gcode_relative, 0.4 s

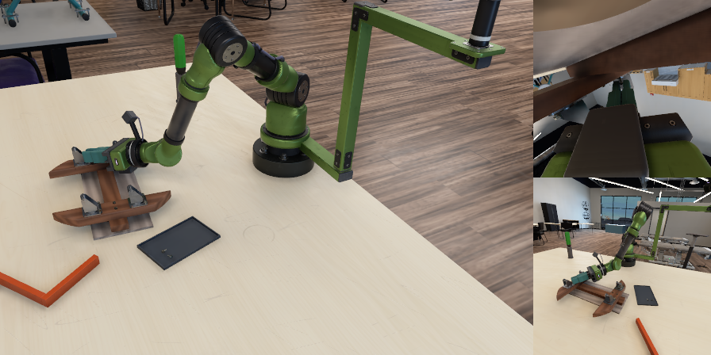R 478 -132 67, 71 -67 -22, 70 71 9, 6. Camera 602 977 674, -42 -74 -54, -88 47 3

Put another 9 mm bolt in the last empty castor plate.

G91 G1 X-1.1 Y-0.9 Z-1.0 A0.0 B0.0 C0.0 S0.0
